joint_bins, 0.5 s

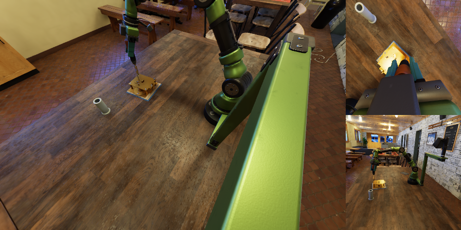R joints 10 36 15 68 -13 79 -84, 548 50 206, 18 29 -94, 87 -50 1, 34. Camera 19 441 534, 30 -46 -83, -84 -55 0

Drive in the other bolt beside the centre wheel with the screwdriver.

128 129 128 132 130 122 129 0
